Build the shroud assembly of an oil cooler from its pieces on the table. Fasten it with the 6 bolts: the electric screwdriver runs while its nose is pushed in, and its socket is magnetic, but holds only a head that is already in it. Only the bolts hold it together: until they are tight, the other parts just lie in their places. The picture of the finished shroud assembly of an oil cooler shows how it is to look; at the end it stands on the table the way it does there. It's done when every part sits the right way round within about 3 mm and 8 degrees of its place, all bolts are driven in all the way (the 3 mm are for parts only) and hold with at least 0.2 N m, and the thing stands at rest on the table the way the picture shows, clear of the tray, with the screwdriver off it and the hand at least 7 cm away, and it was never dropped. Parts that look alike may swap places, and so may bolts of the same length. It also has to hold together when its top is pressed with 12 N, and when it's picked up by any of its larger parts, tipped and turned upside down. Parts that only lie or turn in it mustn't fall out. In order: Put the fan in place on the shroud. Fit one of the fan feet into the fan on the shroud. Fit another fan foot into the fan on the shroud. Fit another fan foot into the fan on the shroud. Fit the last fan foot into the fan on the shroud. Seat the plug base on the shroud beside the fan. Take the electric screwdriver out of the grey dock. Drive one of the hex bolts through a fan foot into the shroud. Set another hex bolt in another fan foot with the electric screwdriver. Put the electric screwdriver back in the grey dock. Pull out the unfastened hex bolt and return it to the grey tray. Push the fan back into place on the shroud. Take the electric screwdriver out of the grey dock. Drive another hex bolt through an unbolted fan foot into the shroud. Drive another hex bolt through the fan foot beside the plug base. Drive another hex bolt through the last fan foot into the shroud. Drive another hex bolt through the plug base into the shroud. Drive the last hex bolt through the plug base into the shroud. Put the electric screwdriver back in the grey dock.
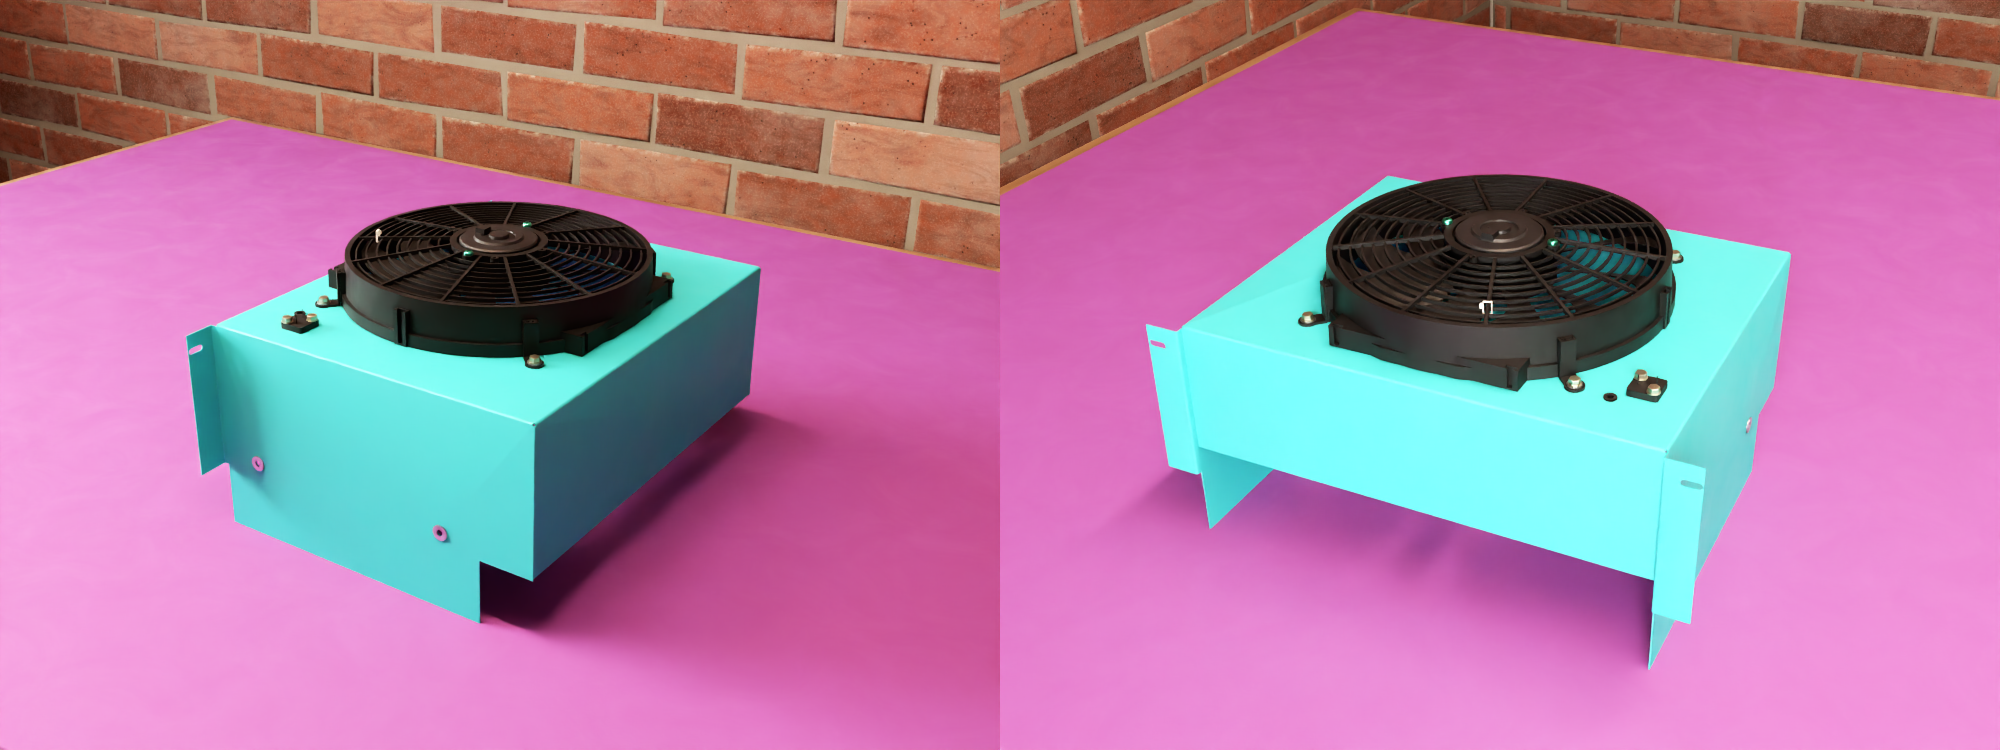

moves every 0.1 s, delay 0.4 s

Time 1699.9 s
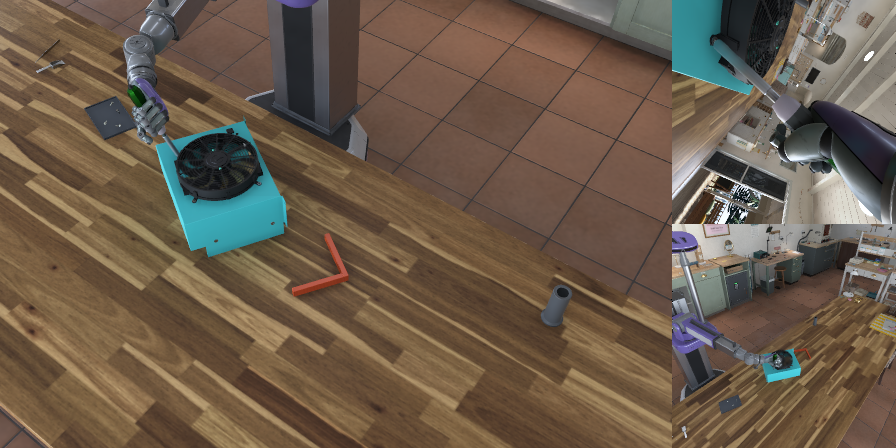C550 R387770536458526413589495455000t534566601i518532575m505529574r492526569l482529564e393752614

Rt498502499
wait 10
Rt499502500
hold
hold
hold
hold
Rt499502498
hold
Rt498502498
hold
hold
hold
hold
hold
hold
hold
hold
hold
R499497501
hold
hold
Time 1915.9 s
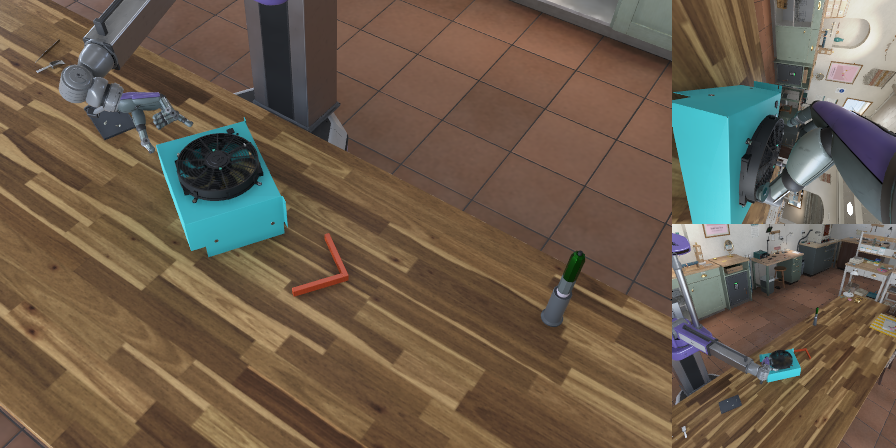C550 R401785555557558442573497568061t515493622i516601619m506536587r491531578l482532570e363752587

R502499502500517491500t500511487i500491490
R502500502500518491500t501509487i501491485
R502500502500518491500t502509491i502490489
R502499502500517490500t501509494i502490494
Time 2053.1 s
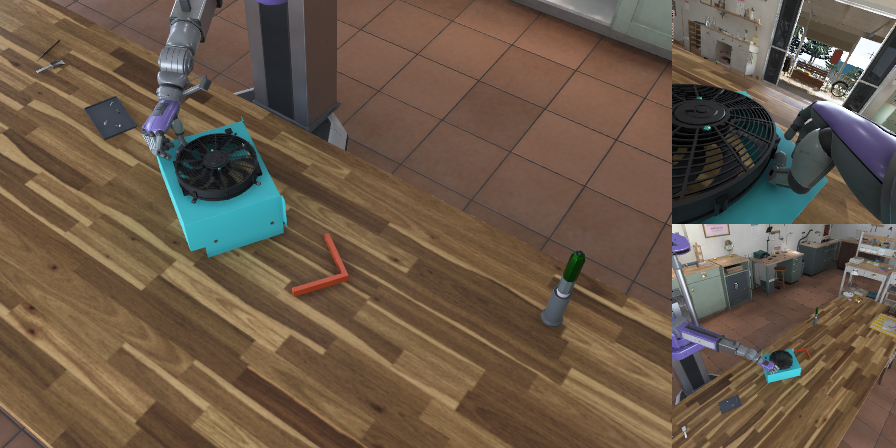C550 R401799549519588458449472418008t518528604i518566605m507536587r492531578l482532571e407759619

hold
hold
hold
hold
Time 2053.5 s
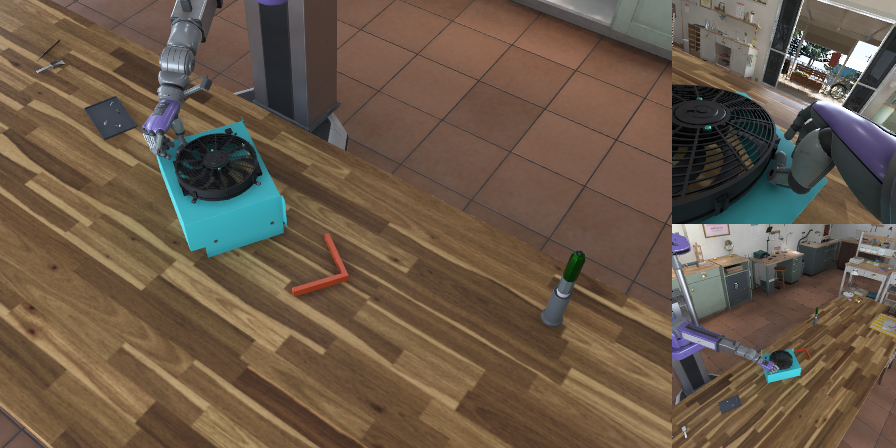C550 R401799549518588456450470419008t518528605i518566605m507536587r492531578l482532571e407760620

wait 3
R499500501498499501500t499502498
hold
R498500501498500501500
hold
R499500500
Rt498502498
hold
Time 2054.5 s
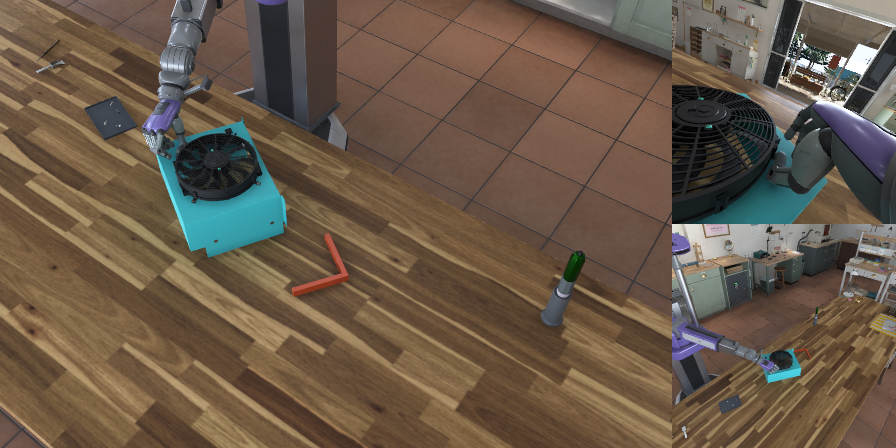C550 R401799549518587454450468419008t518528605i518566605m507536587r492531578l482532571e407760620

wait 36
Rt498503498
hold
hold
hold
hold
hold
hold
hold
hold
R498500501498500501500
R499500501497500502500
R499500501
hold
hold
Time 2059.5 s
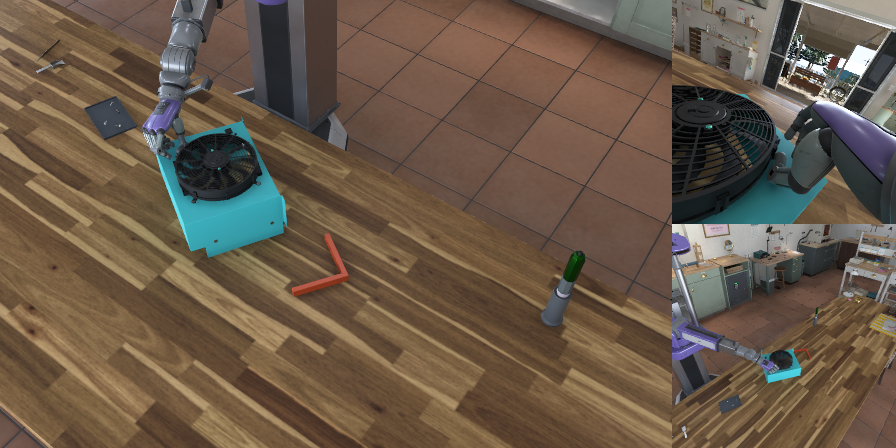C550 R401799549517587454450467420008t518528605i518566605m507536587r492531578l482532571e407760620

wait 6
Rt498503497
R498500500498500501500
R499499500497500501500
hold
hold
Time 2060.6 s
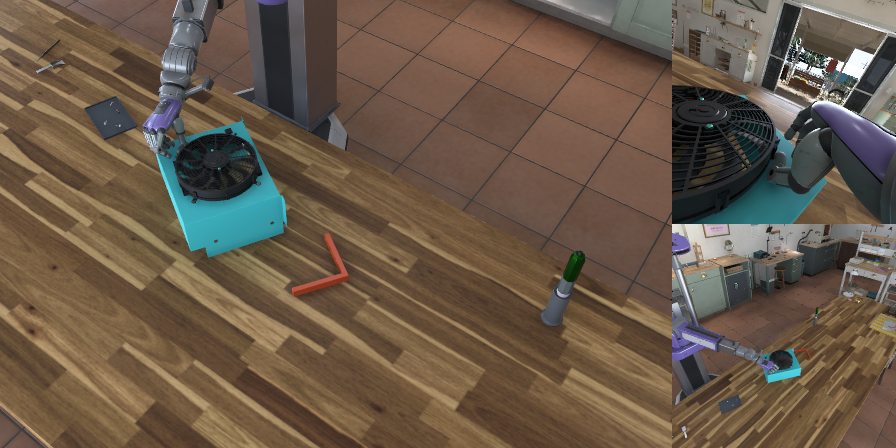C550 R401798549516587453451466420008t518528605i518566605m507536587r492531578l482532571e408761621

hold
hold
hold
hold
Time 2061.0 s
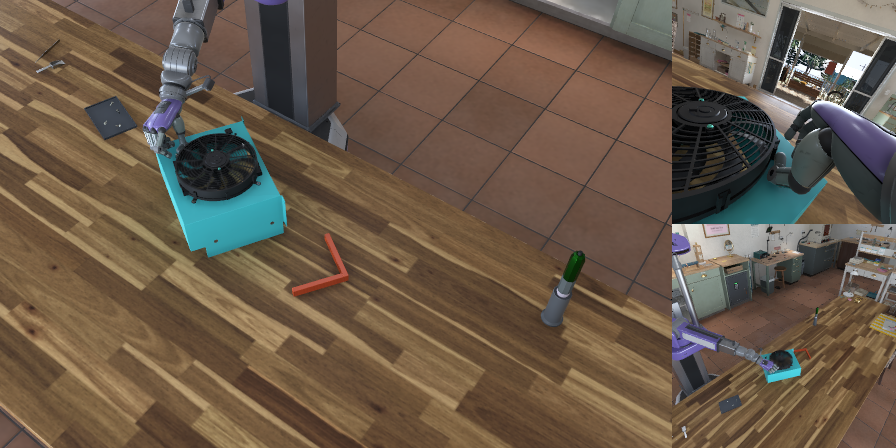C550 R401798549516586451451464421008t518528606i518566605m507536587r492531578l482532571e408761621

hold
hold
R498500501498500501500
R498499501497500502500t499503496
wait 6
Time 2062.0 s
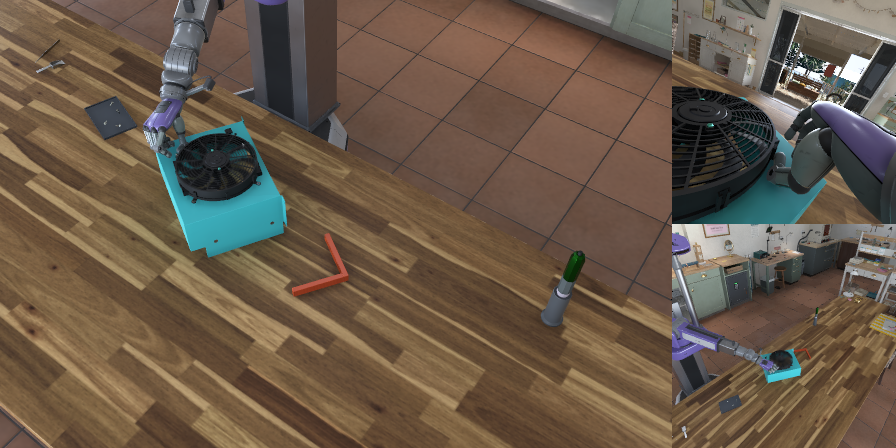C550 R401798549515586450452462421008t518528606i518566605m507536587r492531578l482532571e408761622

hold
Rt498504495
hold
hold
hold
hold
hold
Rt498504494
hold
hold
hold
hold
hold
hold
hold
Rt498504493
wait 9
Rt498504492
hold
hold
Rt499501499
Rt500499503
R500499501499500500500t500499504
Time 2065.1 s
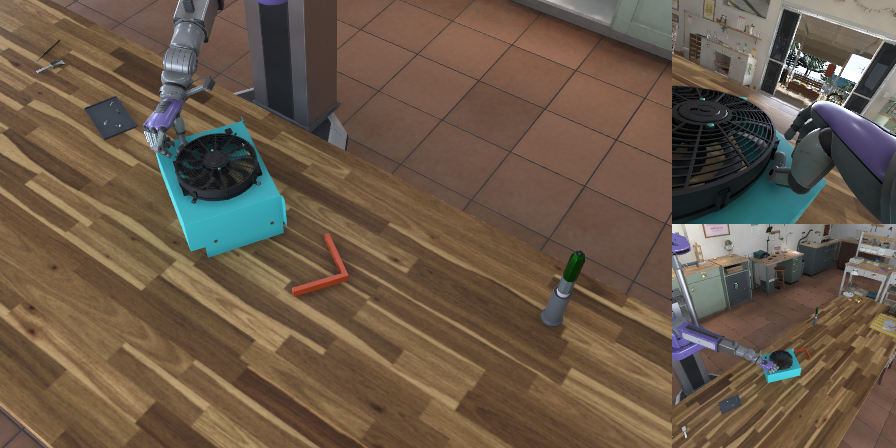C550 R401798549515586450452462421006t518530601i518566605m507536587r492531578l482532571e408761622

Rt499498503
Rt499498503
R499500501
Rt500497503
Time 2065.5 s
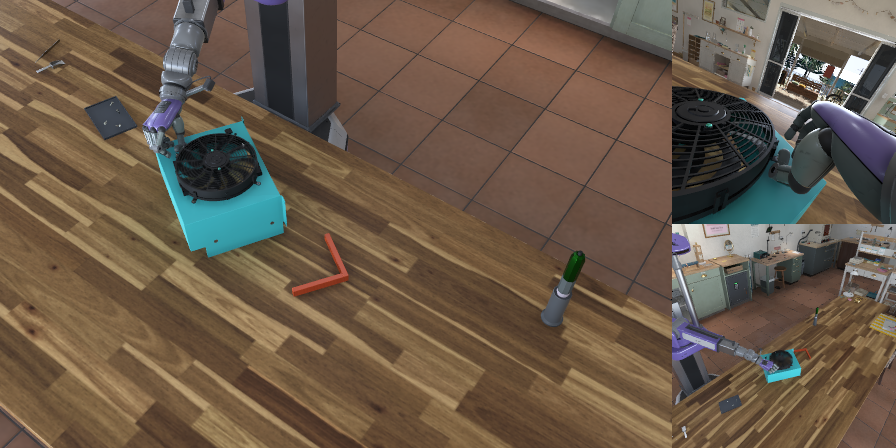C550 R401798549514585449452461422004t517532601i518566605m507536587r492531578l482532571e408762622

hold
Rt499497503
Rt499497503
Rt499496502
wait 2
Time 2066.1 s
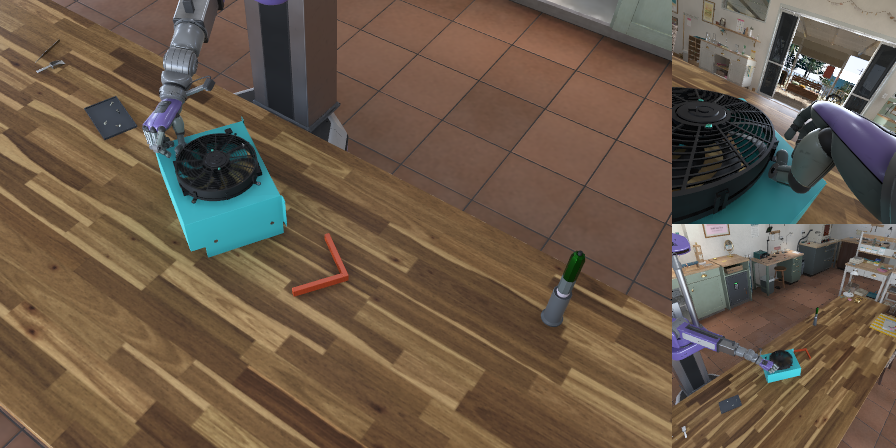C550 R401798549514585449452461422005t518531603i518566605m507536587r492531578l482532571e408762622

Rt500497502
hold
hold
Rt500496502
hold
Rt501496501
R500502500499500501500
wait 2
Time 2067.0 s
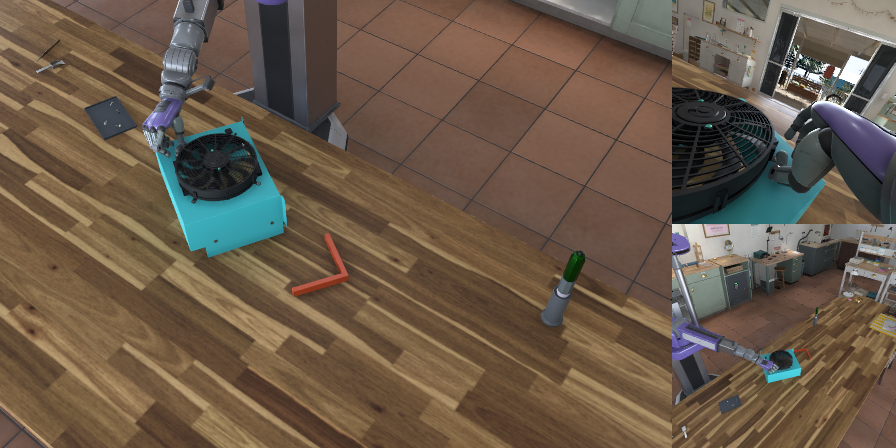C550 R401798549514585449452461422006t517530604i518566605m507536587r492531578l482532571e408762622

hold
hold
hold
hold
hold
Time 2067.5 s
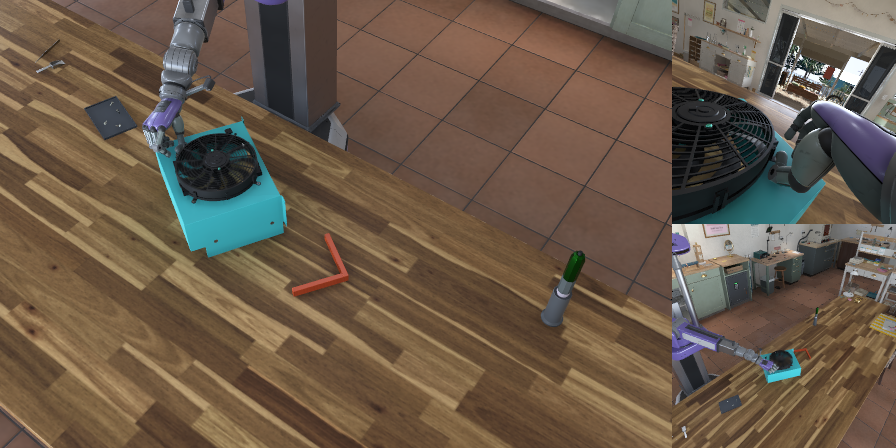C550 R401798549514585449452461421006t517530604i518566605m507536587r492531578l482532571e408762622

Rt501497501
Rt501497500
R499501500
R499501500498501501500t501497500
R500500501t500498499
R500501501498500500500t500498499
hold
Rt500497500
Rt500497501
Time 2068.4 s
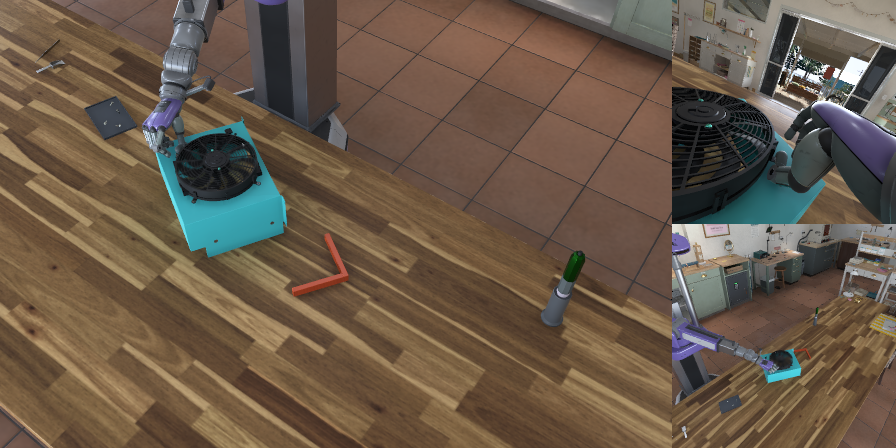C550 R401798549513585448452460422007t518529603i518566605m507536587r492531578l482532571e408762622

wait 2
Rt499497501
R500500500499500501500t499496501
R500500500498500501500
hold
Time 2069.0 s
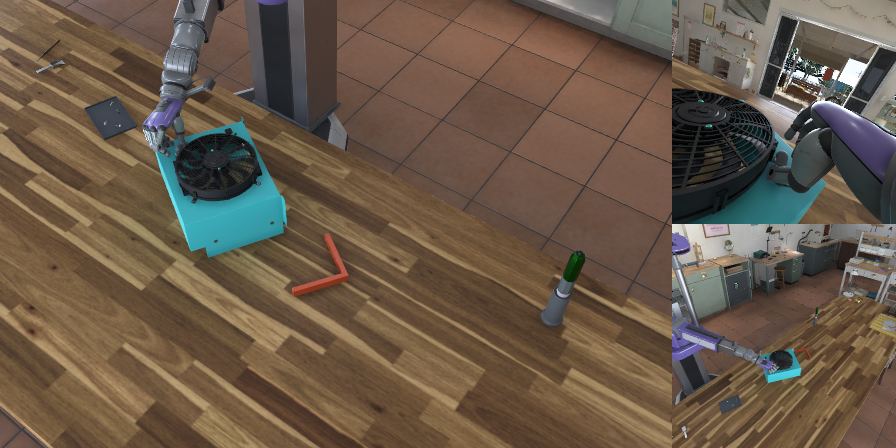C550 R401798549514584448452459422007t518529602i518566605m507536587r492531578l482532571e408762622

Rt500496501
hold
hold
Rt500495501
hold
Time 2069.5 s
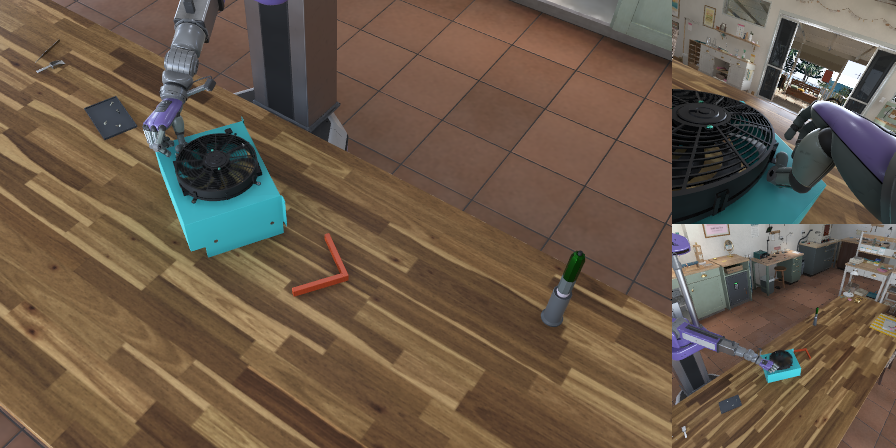C550 R401797549513584447453458423009t518527602i518566605m507536587r492531578l482532571e408762622

hold
Rt501495500
hold
Rt501495500
Rt500495500
Rt500495500
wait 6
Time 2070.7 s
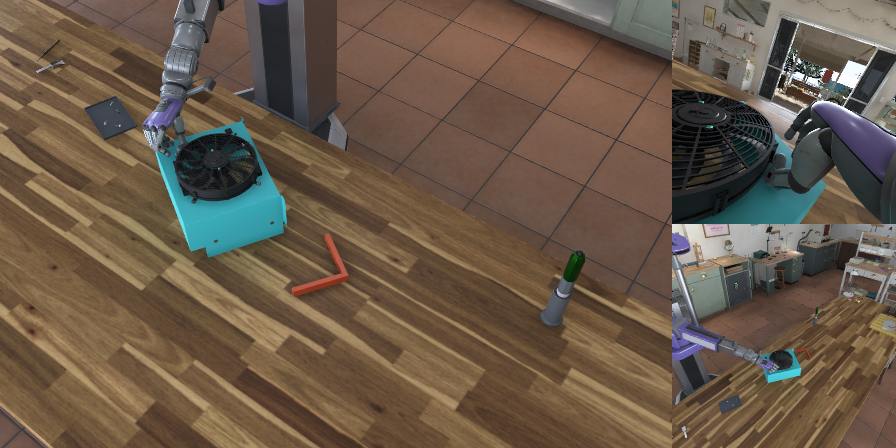C550 R401797549513584447453458423012t519524603i518566605m507536587r492531578l482532571e408762622

hold
hold
hold
hold
hold
hold
hold
hold
hold
hold
hold
hold
Rt500495500
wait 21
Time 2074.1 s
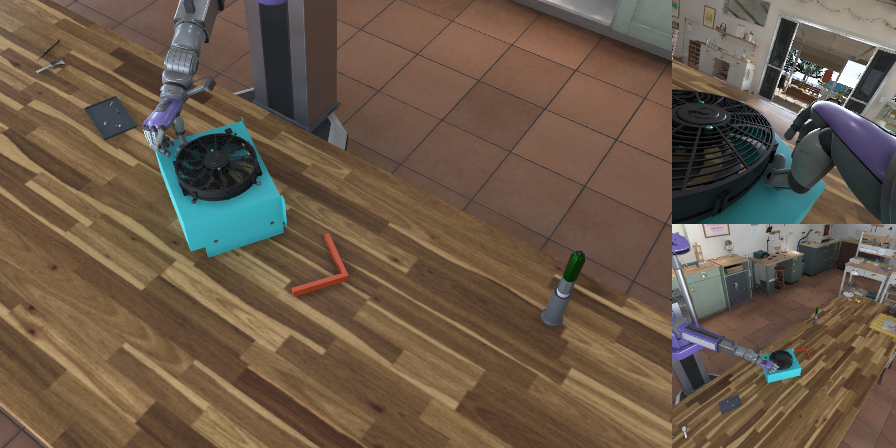C550 R401797549513584447453458423012t519524603i518566605m507536587r492531578l482532571e408762622

R499500502
R500498502
R500497503502501499500t499497499
R500496505505501497500
R500494506507500495500t498503499
R500493507510500494500t498506499
R500494506510500494500t499506499
R500494505508499495500
R500496504505499497500t500502500
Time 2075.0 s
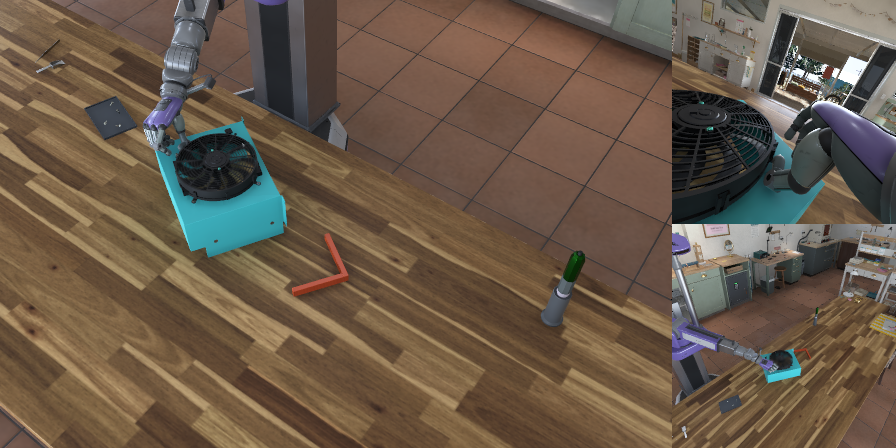C550 R401796550515586451451463421013t519523604i518566605m507536587r492531578l482532571e408759622

Rt500501501
R500499501501500500500
hold
R500499501
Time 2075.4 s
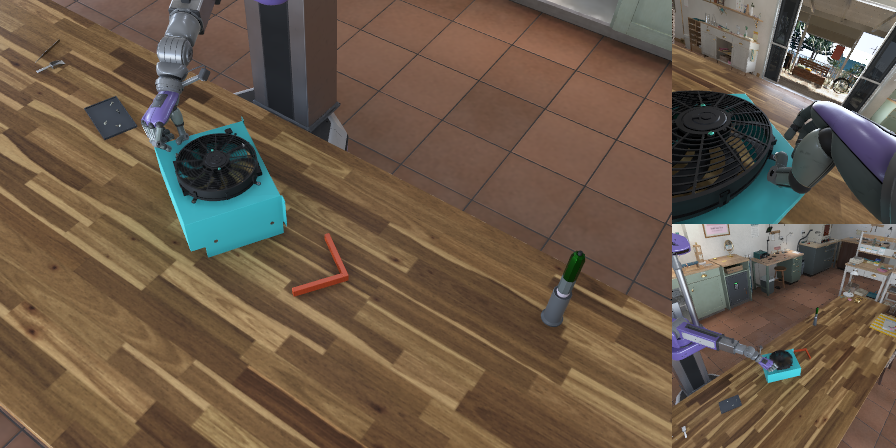C550 R401794553522590462449477417007t517529603i518566605m507536587r492531578l482532571e406753621

hold
hold
hold
hold
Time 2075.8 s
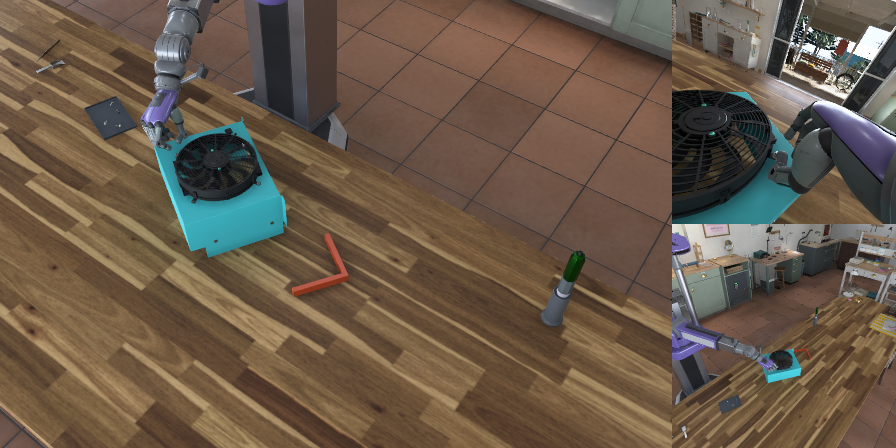C550 R402794553523590463449479417006t517530604i518566605m507536587r492531578l482532571e406753620

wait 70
R499497501501499499500
R498494500504498497500
R497490500508496495500
R497486499510494493500
R496484499511493492500
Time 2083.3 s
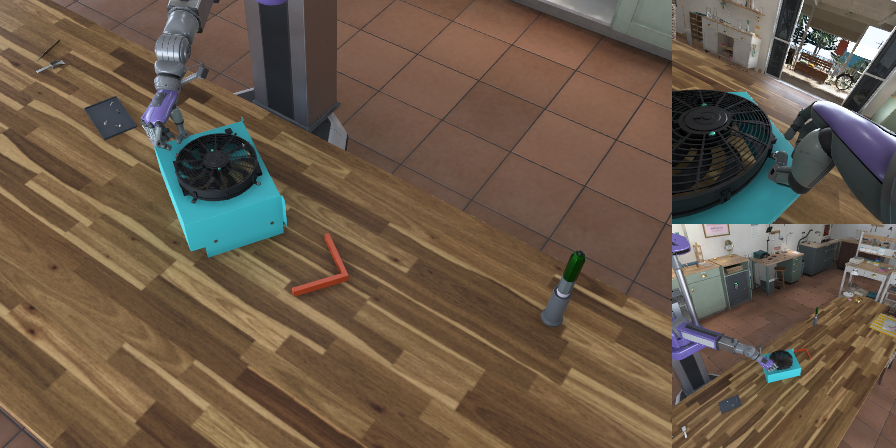C550 R401794553523590464449479416006t517530604i518566605m507536587r492531578l482532571e406752620

R496483498512492492500
R497485499511493493500
R497488500509495495500
R498492501505497497500
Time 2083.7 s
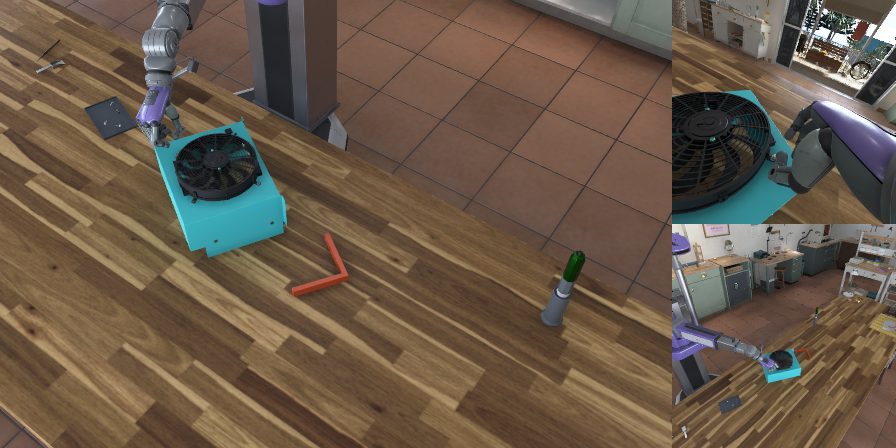C550 R401790553534592478454495411006t517530604i518566605m507536587r492531578l482532571e399744614

R499495501502498498500
hold
hold
hold
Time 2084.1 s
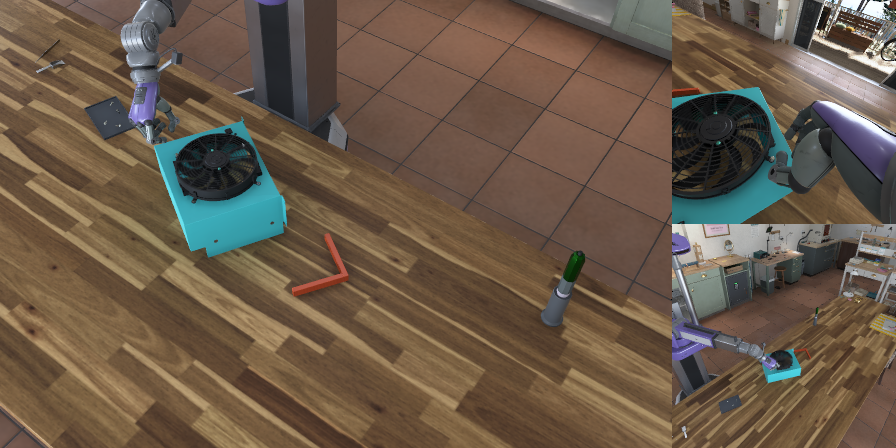C550 R400785553542591492462510408006t517530604i518566605m507536587r492531578l482532571e393738608

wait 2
Rt501497504i499504505
Rt502488512i498516513
Rt500474517i498529514
Rt498467513i499528508
Rt498474506i500521500
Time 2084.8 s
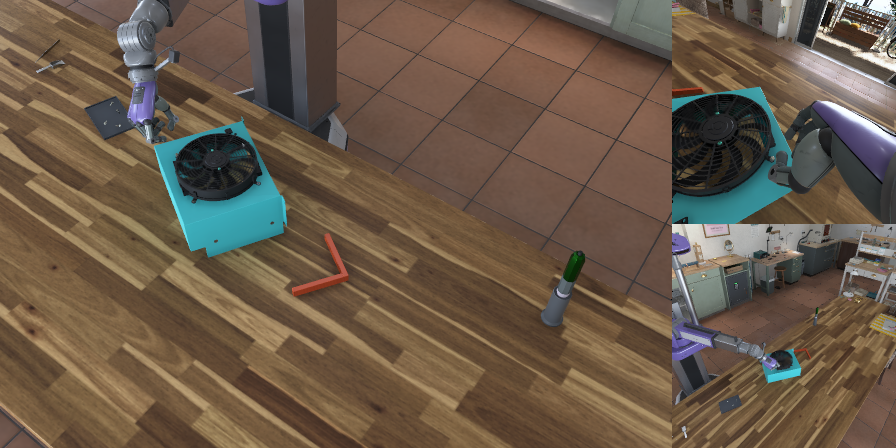C550 R400785553542590493462511408007t517529605i517567606m507536587r492531578l482532571e393737607

Rt499485501
Rt500493500
Rt498497500
hold
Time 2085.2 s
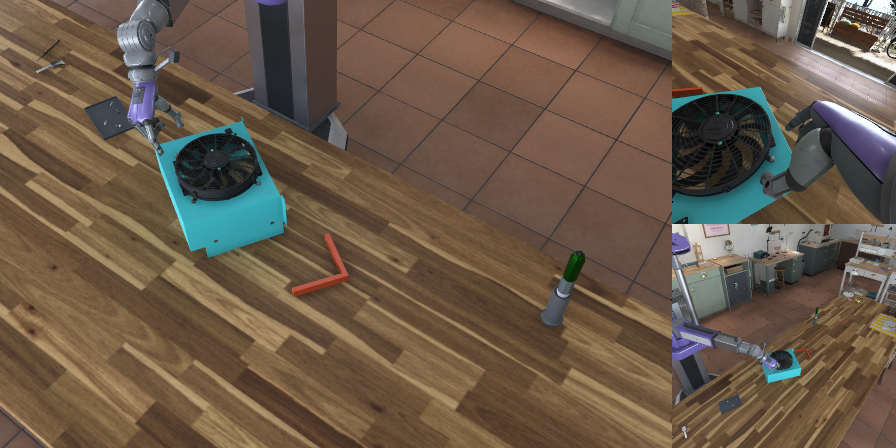C550 R400785553542590493462511408056t517496622i515599620m507536587r492531578l482532571e393737607

Rt499502500i500499501
Rt500506500i500495502
Rt500509500i500492503
Rt500510500i500491503
Rt500511500i500491502
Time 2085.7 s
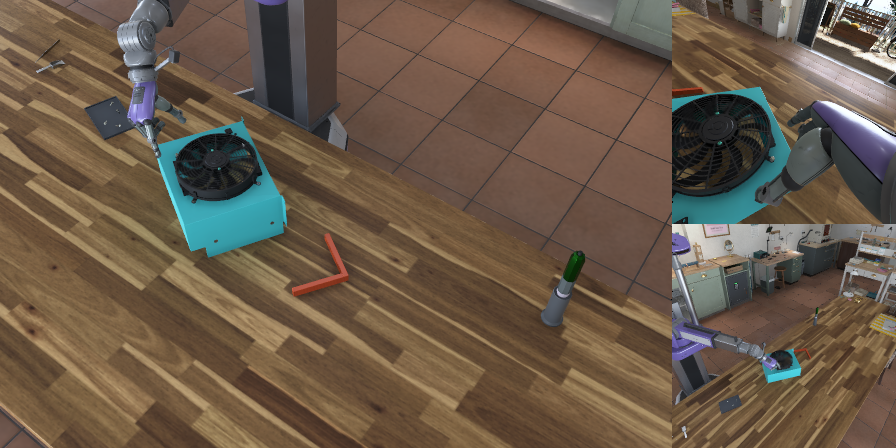C550 R400785553542590493462511408065t515490622i515603618m507536587r492531578l482532571e393737607

Rt500511500i500491502
Rt500510500i500490502
Rt499508500i499490501
Rt500506500i500490501
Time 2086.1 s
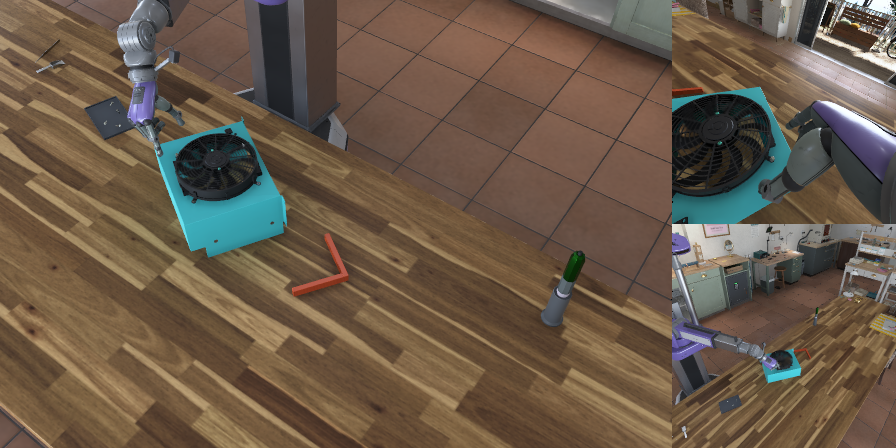C550 R400785553542590493462511408050t515500622i516594621m507536587r492531578l482532571e393737607

Rt500505500i500490500
Rt500505500i500492500
Rt500506500i500495500
Rt500507500i500494500
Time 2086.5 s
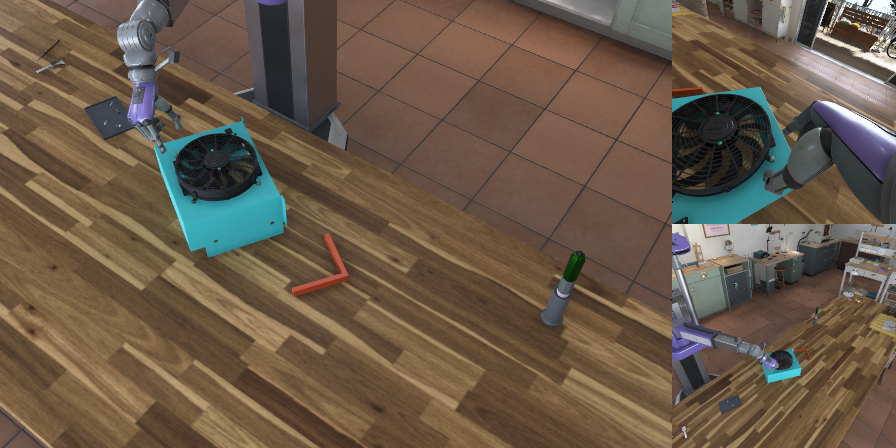C550 R400785553542590493462511408032t515512622i515582623m507536587r492531578l482532571e393737607

Rt500507499i500492499
Rt500507499i500492499
Rt500508500
Rt500509500i500499500
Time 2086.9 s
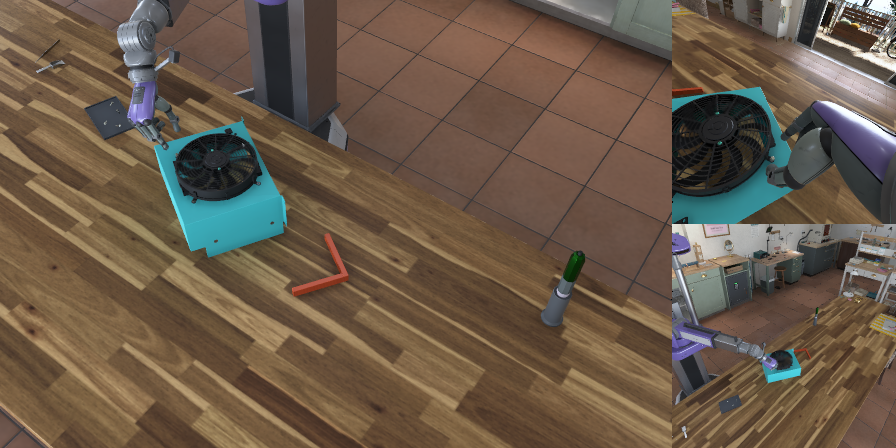C550 R400785553542590493462511408021t515519622i515572623m507536587r492531578l482532571e393737607

Rt500503500
Rt500504500
Rt500502500i500499500
Ri500498500
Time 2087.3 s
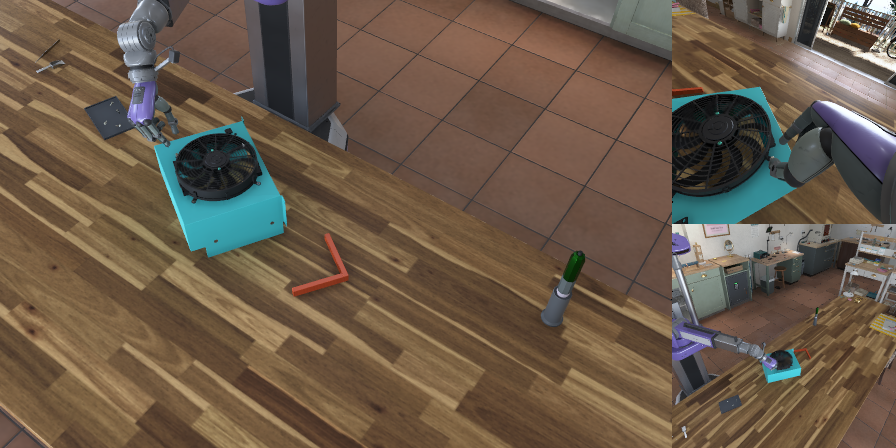C550 R400785553542590493462511408007t515528622i515564622m507536587r492531578l482532571e393737607

hold
Rt500504499i500498500m500500499
Rt501509498i501493499m500499496r500499497l500500497
Rt500499500i500499500m499500500r499500500l500501500
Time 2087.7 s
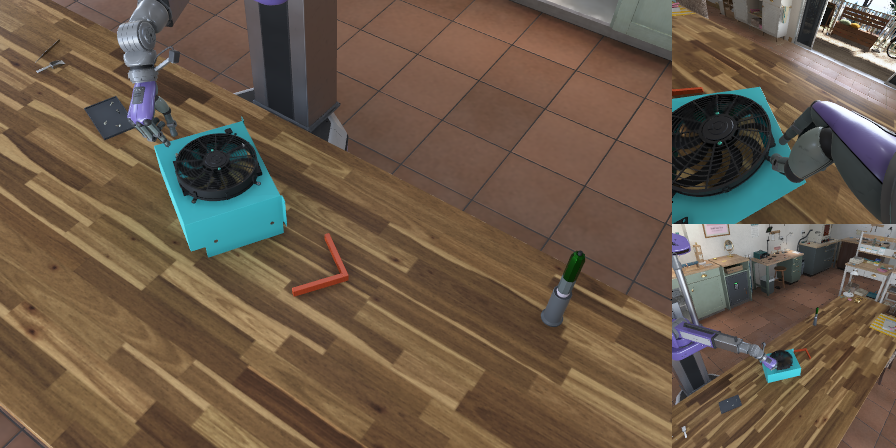C550 R400785553542590493462511408002t515533622i516563622m507536587r492531578l482532571e393737607

Rm500500501l500500501
Rt499495501
Ri500502500m500500501
hold
hold
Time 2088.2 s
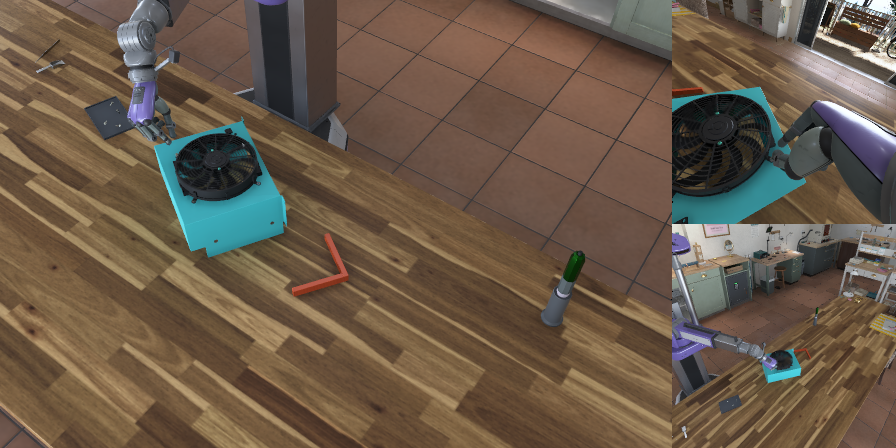C550 R400785553542590493462511408000t516536621i516560622m506536585r491531577l482532570e393737607

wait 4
R500500501
R501503501
R501507500
R501509500
R502509501
R502508501
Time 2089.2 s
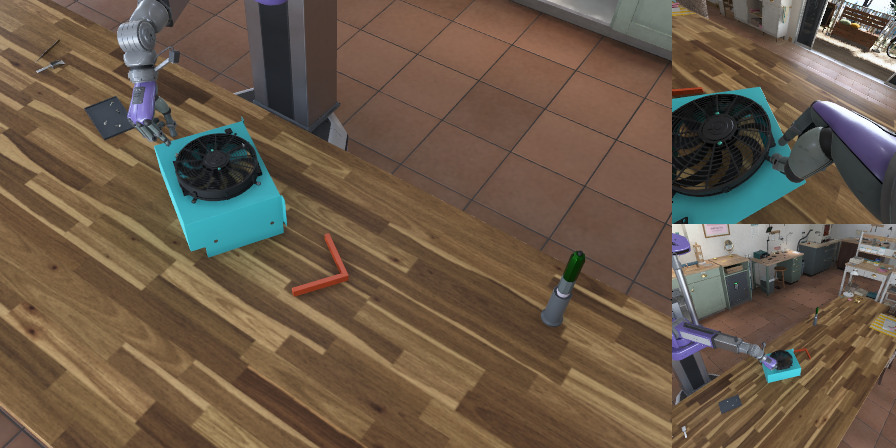C550 R400785553542590493462511408001t515533622i516562622m506536587r491531578l482532571e393738607

R501508501
hold
hold
hold
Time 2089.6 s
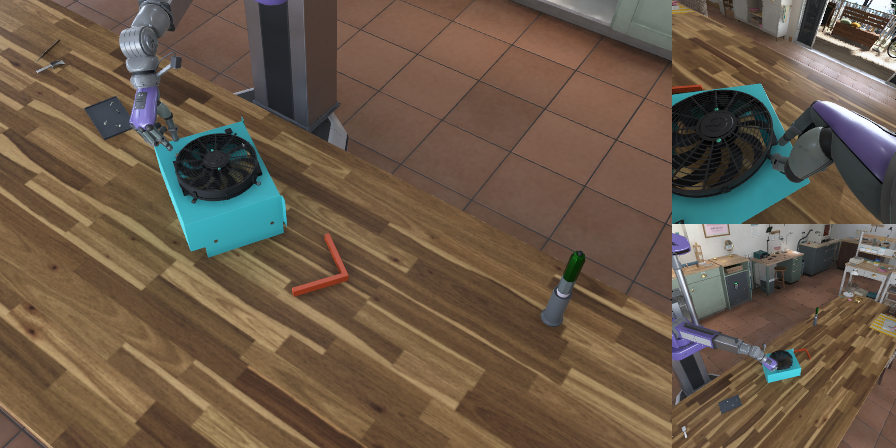C550 R401789552543590493462511408001t515533622i516562622m506536587r491531578l482532571e394742607

hold
R500499501
hold
hold
hold
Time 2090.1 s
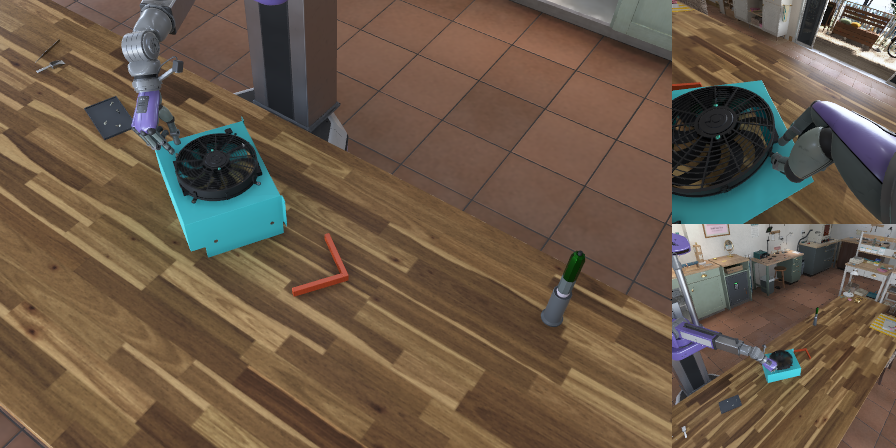C550 R401791552542590493462511408001t515533622i516562622m506536587r491531578l482532571e394743607

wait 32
R500500501
R502504500500501500500
R504507500
R504506500500501500500
R503505500
R502504501
R502502501
R501500501
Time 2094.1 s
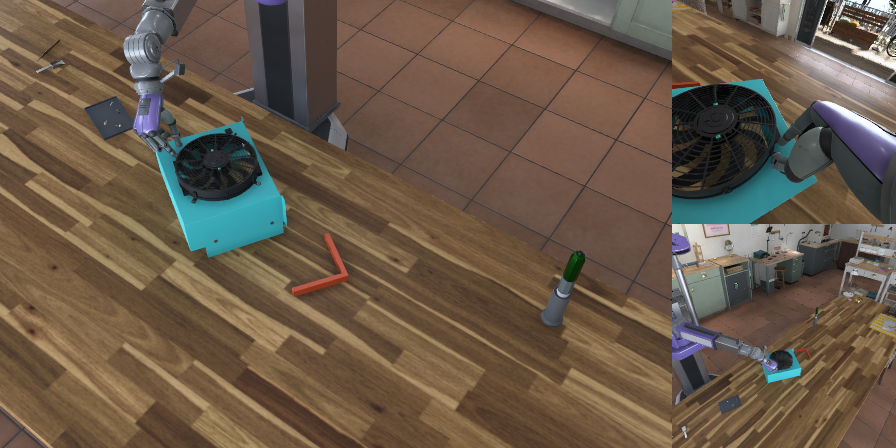C550 R402793552542590493462511408001t515533622i516562622m506536587r491531578l482532571e395745607

hold
hold
hold
hold
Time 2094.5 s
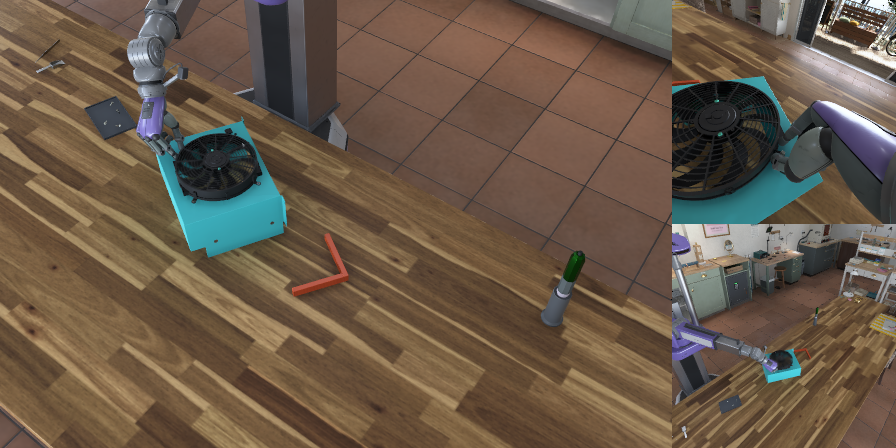C550 R403795551542590493461511408001t515533622i516562622m506536587r491531578l482532571e396746606

hold
hold
hold
hold
hold
